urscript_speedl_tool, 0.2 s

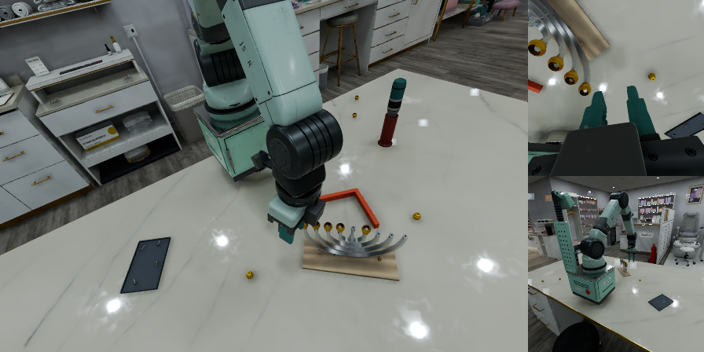R -5 404 269, -12 99 9, -61 0 -79, 29. Camera 1330, -10 68 72, 99 15 0

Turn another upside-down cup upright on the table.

speedl(in_tool([-0.114, 0.105, 0.140, 0.06, 0.42, 0.48]), a=5)
rq_move(177)
